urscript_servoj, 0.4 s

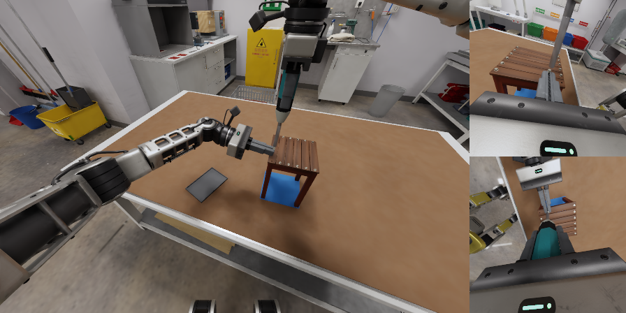R joints 113 27 -91 82 -71 103 -18, 471 -118 375, 0 0 -100, 96 -27 0, 34. L joints 62 13 -70 59 -39 64 -89, 476 -108 211, -29 -94 -17, -96 29 0, 2. Torso joints 412. Base. Head 0 44. Camera 122 0 529, 72 0 -70, 0 -100 0
servoj([1.9768, 0.4752, -1.5807, 1.4273, -1.2353, 1.7943, -0.3055]) # right
rq_move(176) # right
servoj([1.0846, 0.2252, -1.2278, 1.0383, -0.6794, 1.1149, -1.5534]) # left
rq_move(251) # left
set_torso([0.412])
set_base([0.000, 0.000, 0.0000])
set_head([-0.0011, 0.7696])

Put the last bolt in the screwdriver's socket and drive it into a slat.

servoj([1.9744, 0.4761, -1.5816, 1.4268, -1.2380, 1.7927, -0.3078]) # right
rq_move(252) # right
servoj([1.0857, 0.2255, -1.2318, 1.0384, -0.6840, 1.1129, -1.5509]) # left
rq_move(254) # left
